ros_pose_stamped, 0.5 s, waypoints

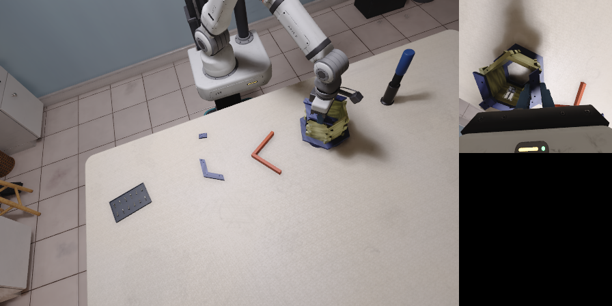R 538 265 151, -1 0 -100, 72 -70 -1, 19. Base. Camera 1062 -42 937, -53 -2 -85, 23 96 -17
pose: {position: {x: 0.5383, y: 0.2653, z: 0.1510}, orientation: {x: -0.921, y: -0.389, z: 0.002, w: 0.002}}
gripper: {position: 0.0193}
base: {forward: 0.0000, left: 0.0000, turn_left: 0.000}

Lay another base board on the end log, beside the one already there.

pose: {position: {x: 0.5427, y: 0.2581, z: 0.1450}, orientation: {x: -0.922, y: -0.387, z: -0.001, w: 0.001}}
gripper: {position: 0.0138}
base: {forward: 0.0005, left: 0.0001, turn_left: 0.000}
